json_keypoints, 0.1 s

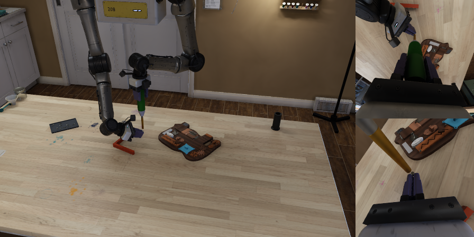R 210 68 813, -51 71 -48, 85 51 -15, 2. L 202 85 1032, 0 -1 -100, -89 46 0, 37. Base. Camera 1520 552 1780, -83 -18 -53, -21 98 0
{"right": {"points": [271.7, -17.7, 870.6, 201.2, 62.4, 814.6, 219.5, 73.3, 811.4]}, "left": {"points": [203.0, 87.0, 1152.2, 177.2, 98.4, 1032.1, 227.7, 72.3, 1032.2]}, "base": [0.0, 0.0, 0.000]}

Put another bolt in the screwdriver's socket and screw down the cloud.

{"right": {"points": [271.9, -17.8, 870.6, 202.1, 62.7, 814.6, 219.1, 72.9, 811.6]}, "left": {"points": [203.1, 87.1, 1147.7, 193.7, 89.9, 1027.6, 211.4, 80.8, 1027.7]}}
